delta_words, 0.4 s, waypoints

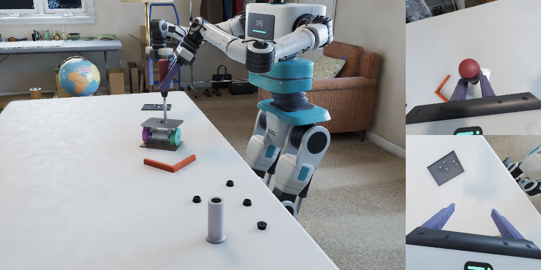R -196 403 1784, 0 100 -1, 80 -1 -60, 112. L -152 335 1440, -56 82 -8, -14 0 99, 30. Base. Camera 572, 0 34 94, 100 0 0

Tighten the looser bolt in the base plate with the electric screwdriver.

R right 1 up 1 away 1 tipaway 0 L right 2 down 8 tipaway 0 close 10 B500500500
